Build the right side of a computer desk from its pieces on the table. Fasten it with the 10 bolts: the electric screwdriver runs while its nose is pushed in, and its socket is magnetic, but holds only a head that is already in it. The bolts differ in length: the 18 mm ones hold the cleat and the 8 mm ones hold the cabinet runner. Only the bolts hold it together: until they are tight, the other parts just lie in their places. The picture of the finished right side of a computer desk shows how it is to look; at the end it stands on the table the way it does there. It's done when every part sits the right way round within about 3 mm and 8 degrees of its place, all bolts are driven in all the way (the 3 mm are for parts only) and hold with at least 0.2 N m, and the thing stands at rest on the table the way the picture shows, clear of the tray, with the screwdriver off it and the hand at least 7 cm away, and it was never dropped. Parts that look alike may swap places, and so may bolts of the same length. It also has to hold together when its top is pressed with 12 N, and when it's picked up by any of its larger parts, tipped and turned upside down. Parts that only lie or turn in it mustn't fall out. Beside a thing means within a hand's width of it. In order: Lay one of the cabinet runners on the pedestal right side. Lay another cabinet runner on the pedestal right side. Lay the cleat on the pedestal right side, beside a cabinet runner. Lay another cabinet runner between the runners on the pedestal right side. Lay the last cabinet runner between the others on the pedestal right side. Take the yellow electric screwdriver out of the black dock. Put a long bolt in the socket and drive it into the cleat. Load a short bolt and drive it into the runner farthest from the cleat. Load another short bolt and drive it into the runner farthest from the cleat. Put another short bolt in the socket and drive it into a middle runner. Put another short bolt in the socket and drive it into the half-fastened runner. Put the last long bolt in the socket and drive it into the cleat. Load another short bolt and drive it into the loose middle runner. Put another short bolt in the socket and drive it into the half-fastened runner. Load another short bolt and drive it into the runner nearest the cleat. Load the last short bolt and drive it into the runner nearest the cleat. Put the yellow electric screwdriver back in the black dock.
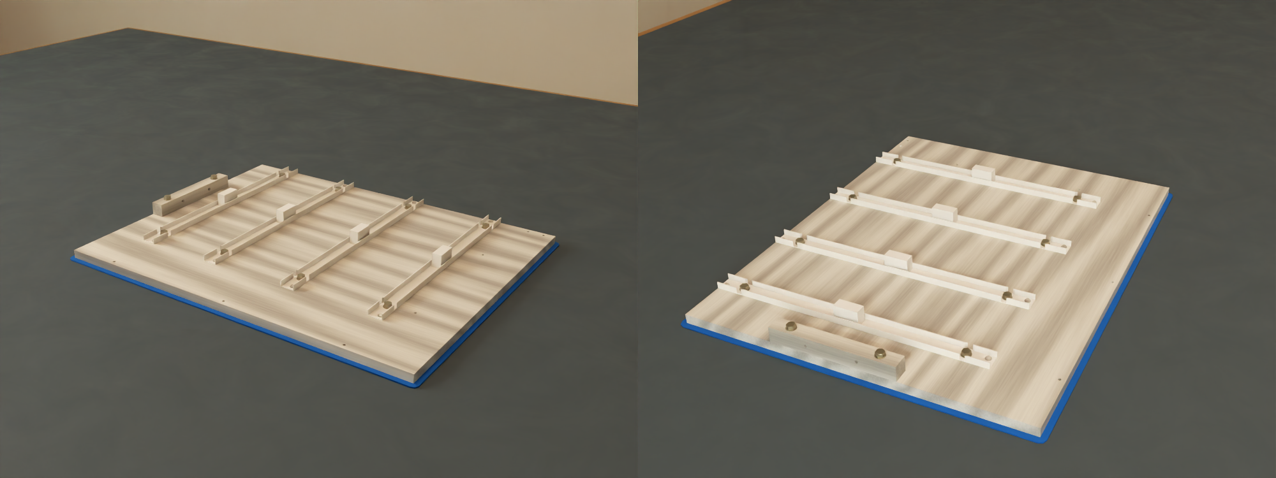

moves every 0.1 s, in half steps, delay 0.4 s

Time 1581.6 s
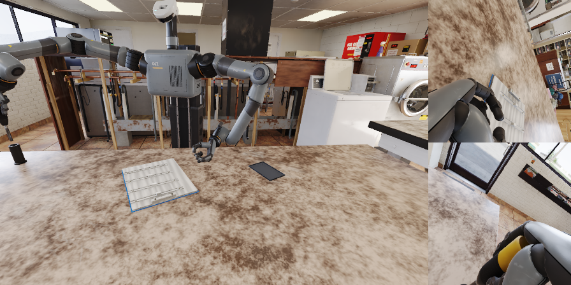C522 R266555466496600498402496519027t517527623i526571624m506569624r486542556e319481545 L479595454410496457467442574001t517466608i525441609m506456575r487460566e555512490

Ri500482495m499484494
Ri500482495m499484494
Ri500482495m499484494
Ri500482495m499484494
Ri500482495m499484494
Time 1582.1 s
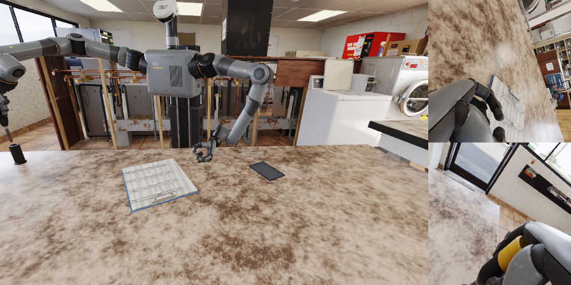C522 R266555466496600498402496519027t517527623i526571624m506569624r486542556e319481545 L479595454410496457467442574001t517466608i525441609m506456575r487460566e555512490

Ri500482495m499484494
Ri500482495m499484494
Ri500482495m499484494
Ri500482495m499484494
Ri500482495m499484494
Ri500482495m499484494
Ri500482495m499484494
Ri500482495m499484494
Ri500482495m499484494
Ri500482495m499484494
Ri500482495m499484494
Ri500482495m499484494
Ri500482495m499484494
R503506504i500482495m499484494
R504518506i500482495m499484494
R504528506i500482495m499484494
R503532504i500482495m499484494
R500534500i500482495m499484494
R499538502i500482495m499484494
R499544502i500482495m499484494
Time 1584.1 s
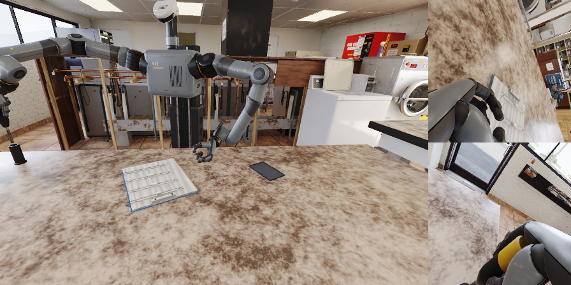C522 R267558467496600498402496519027t517527623i526571624m506569624r486542556e318482544 L479595454410496457467442574001t517466608i525441609m506456575r487460566e555512490

R498548504i500483495m499484494
R501544503i500483495m499484494
R502536501i500482495m499484494e501508485
R502522501i500482495m499484494
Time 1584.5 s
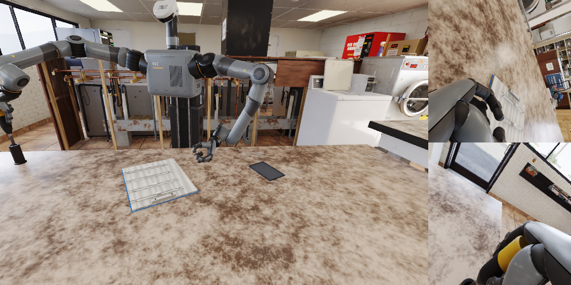C522 R266567467496600498402496519027t517527623i526571624m506569624r486542556e318485542 L479595454410496457467442574001t517466608i525441609m506456575r487460566e555512490

R502508501i500482495m499484494
Ri500483495m499484494
Ri500483495m499484494
Ri500482495m499484494
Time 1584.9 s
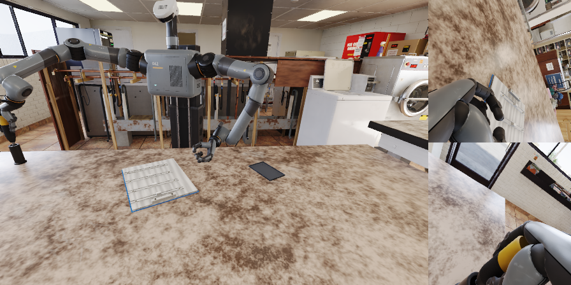C522 R266577468496600498402496519027t517527623i526571624m506569624r486542556e318488539 L479595454410496457467442574001t517466608i525441609m506456575r487460566e555511490

Ri500482495m499484494
R503500499i500482495m499484494
R503502499i500483495m499484494
R503504499i500483495m499484494
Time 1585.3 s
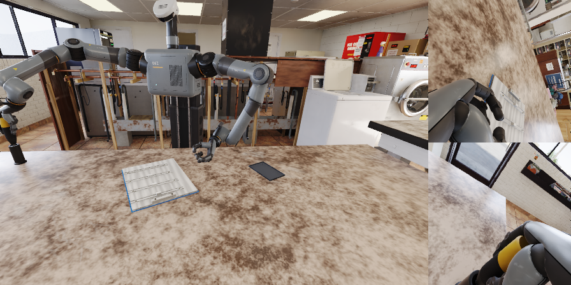C522 R266578468496600498402496519027t517527623i526571624m506569624r486542556e318488539 L479595454410496457467442574001t517466608i525441609m506456575r487460566e555511490

R502504501i500482495m499484494
R504506502i500482495m499484494
R504508500i500483495m499484494
R503508499i500483495m499484493
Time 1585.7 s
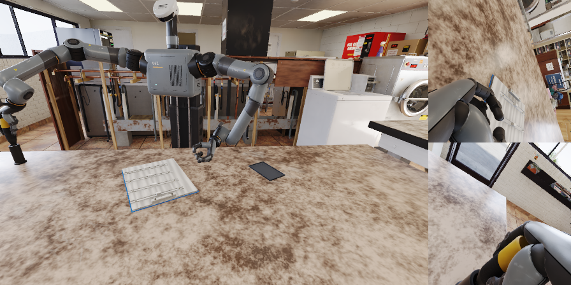C522 R266579467496600498402496519027t517527623i526571624m506569624r486542556e318489538 L479595454410496457467442574001t517466608i525441609m506456575r487460566e555511490

R502506501i500482495m499484493
R502504501i500482495m499484493
R502504501i500483496m499484494
R502506501i500483495m499484494
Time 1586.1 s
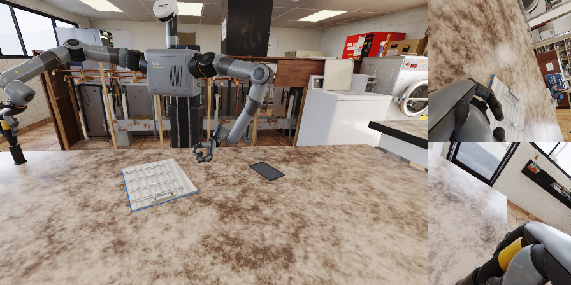C522 R267581467495600498402496519027t517527623i526571624m506569624r486542556e318489537 L479595454410496457467442574001t517466608i525441609m506456575r487460566e555511490

R502496501i500483495m499484494
Ri500482495m499484494
Ri500483496m499484494
Ri500483496m499484494
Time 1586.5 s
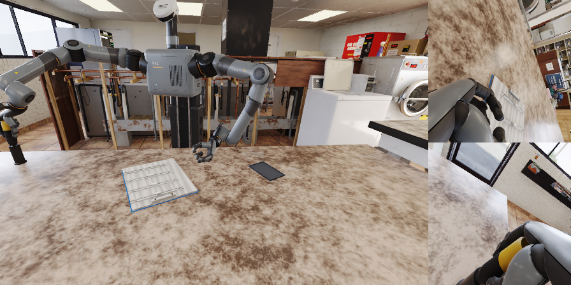C522 R267582467495600498402496519027t517527623i526571624m506569624r486542556e318490537 L479595454410496457467442574001t517466608i525441609m506456575r487460566e555511490

Ri500482495m499484493
Ri500482495m499484493
R502500501t503525491i500486496m499488495
Rt501509498i500495499m499496499
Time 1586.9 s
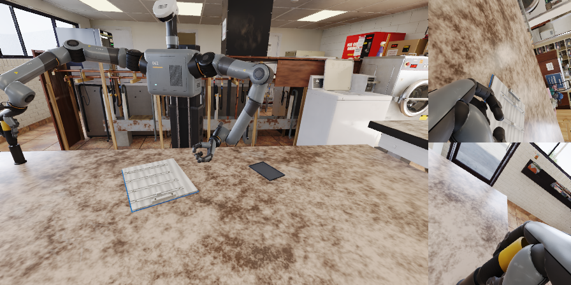C522 R267582467495600498402496519027t517527623i526571625m506570624r486542556e318490537 L479595454410496457467442574001t517466608i525441609m506456575r487460566e555511490

Rt500499500i500501500m500501500
Rt500499500i500501500m500501500
Rt500499500i500502500m500502500
Rt500498500i500502500m500502500
Rt500493500i500505500m500505500r500499502
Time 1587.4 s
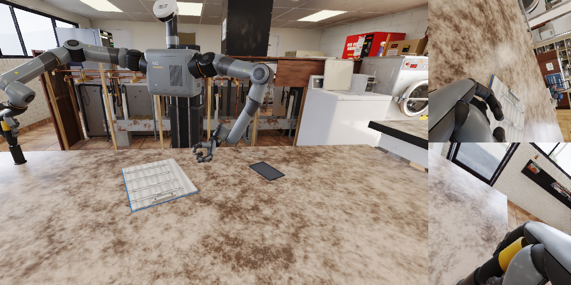C522 R267582467495600498402496519028t517526623i526572624m506570624r486542556e318490537 L479595454410496457467442574001t517466608i525441609m506456575r487460566e555511490

Rt500487500i501511500m500512500r500499505
Rt500485500i501513500m500514500r500499505
Ri501508500m500509500r500499506
Ri500502500m500503500r500499505
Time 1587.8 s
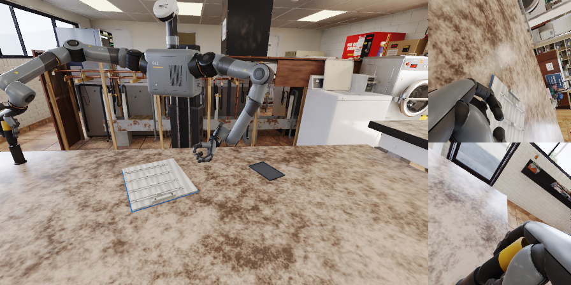C522 R267582467495600498402496519034t517524623i526575625m506573624r486542556e318490537 L479595454410496457467442574001t517466608i525441609m506456575r487460566e555511490

Ri500499500r500499504
hold
Rr500500501
hold
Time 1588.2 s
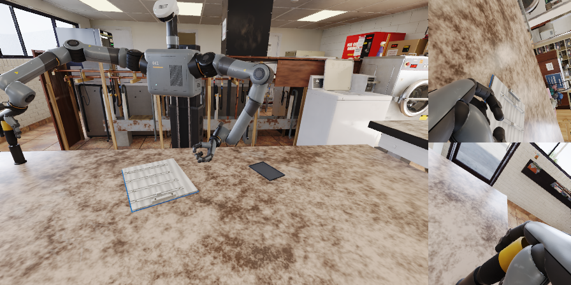C522 R267582467496600498402496519062t517509623i527587625m506587624r487541563e318490537 L479595454410496457467442574001t517466608i525441609m506456575r487460566e555511490

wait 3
R500490500t500494500i500505500m500505500
R502476501t500491500i501509500m500509500
R504458502
R504442502m500504500
R504432502
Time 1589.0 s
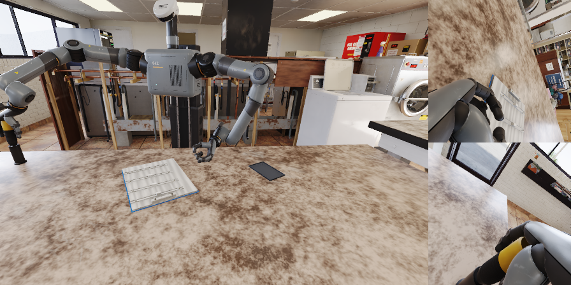C522 R267582468496600498402496519063t517508623i527586625m506587624r487540566e318489538 L479595454410496457467442574001t517466608i525441609m506456575r487460566e555511490

R504430500
R503430499
R500428500
R497436501
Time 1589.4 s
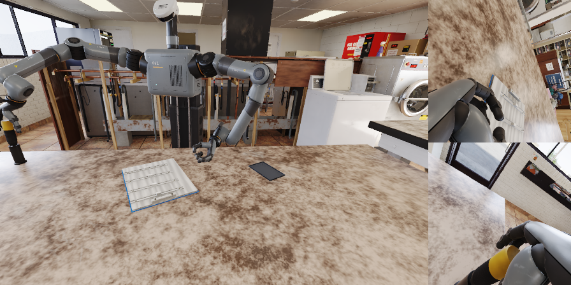C522 R268571468495600498402496519080t517499623i528595625m506595624r487540566e318485542 L479595454410496457467442574001t517466608i525441609m506456575r487460566e555511490

R500454500
R500472500
R500488500
hold
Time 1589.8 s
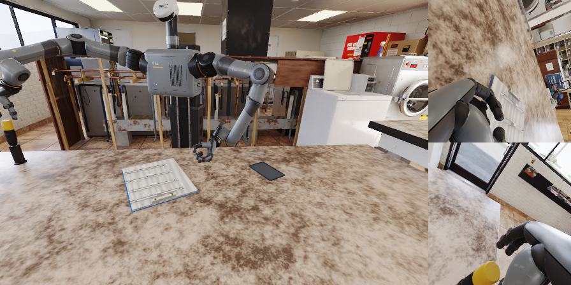C522 R268555468495600498402496519080t517499623i528595625m506595624r487540566e318481547 L479595454410496457467442574001t517466608i525441609m506456575r487460566e555511490

hold
hold
hold
hold
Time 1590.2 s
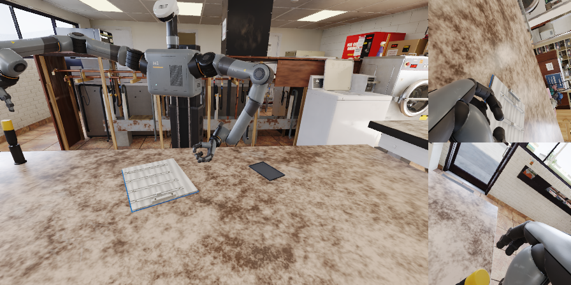C522 R268550468496600498402496519080t517499623i528595625m506595624r487540566e318480548 L479595454410496457467442574001t517466608i525441609m506456575r487460566e555511490

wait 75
L508496502
L521488502
L538480503
L556476505
L566472505
L568470506
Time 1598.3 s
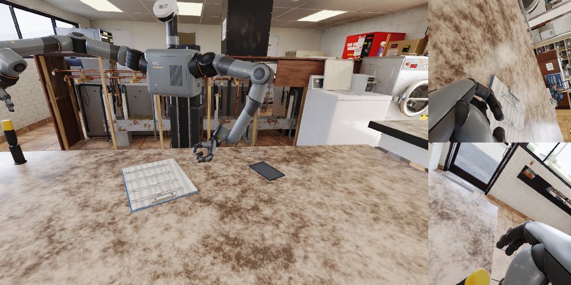C522 R268550468496600498402496519080t517499623i528595625m506595624r487540566e318480548 L480594454410496457467442574001t517466608i525441609m506456575r487460566e556509491

L559472506
L543480503
L526488501
hold
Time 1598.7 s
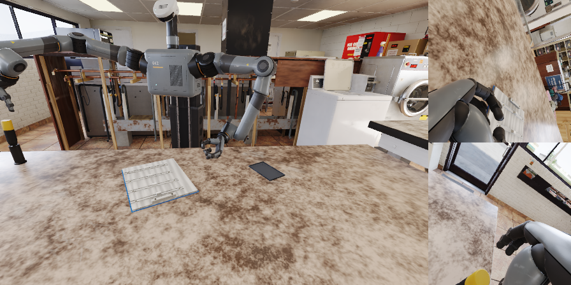C522 R268550468496600498402496519080t517499623i528595625m506595624r487540566e318480548 L493589456410496457467442574001t517466608i525441609m506456575r487460566e560499499

hold
hold
hold
R500500500
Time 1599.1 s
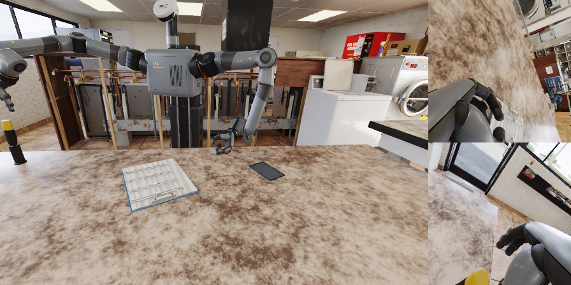C522 R268550468496600498402496519080t517499623i528595625m506595624r487540566e318480548 L501585456410496457467442574001t517466608i525441609m506456575r487460566e562494503

hold
hold
hold
hold
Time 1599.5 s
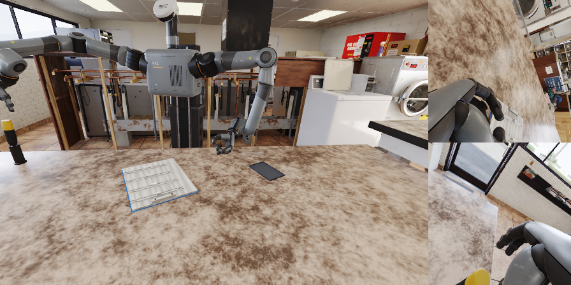C522 R268550468496600498402496519080t517499623i528595625m506595624r487540566e318480548 L501585456410496457467442574001t517466608i525441609m506456575r487460566e562494503

hold
hold
hold
hold
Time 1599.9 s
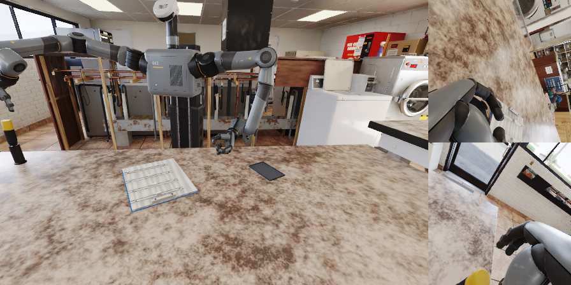C522 R268550468496600498402496519080t517499623i528595625m506595624r487540566e318480548 L501585456410496457467442574001t517466608i525441609m506456575r487460566e562494503

done
